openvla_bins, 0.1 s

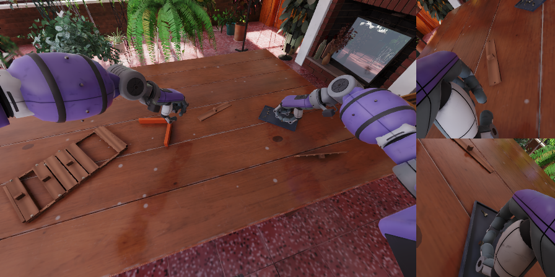R 299 -72 663, -6 60 80, -76 -54 35, 0, tips 18 40 105, 19 54 107, 7 45 63, -10 43 56. L -107 -71 577, 3 61 79, -63 63 -46, 5, tips 18 -33 106, 18 -61 108, 6 -43 74, -10 -41 66. Base. Head -17 50. Camera 474, 0 -64 -77

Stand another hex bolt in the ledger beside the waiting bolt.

128 127 127 128 128 128 0 128 128 128 128 128 128 128 128 128 128 128 128 128 128 128 128 128 128 12 128 128 128 128 128 128 128 128 128 128 128 128 128 128 128 128 128
